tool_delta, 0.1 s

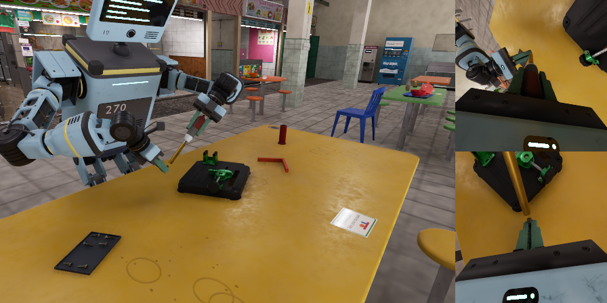R -205 391 870, 44 81 39, 67 0 -75, 4. L -111 275 957, -52 71 -48, 81 59 -2, 30. Base. Camera 529, 1 35 94, 100 -3 0

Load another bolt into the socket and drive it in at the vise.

R504500499500500500497 L500499499500500500471 B500500500
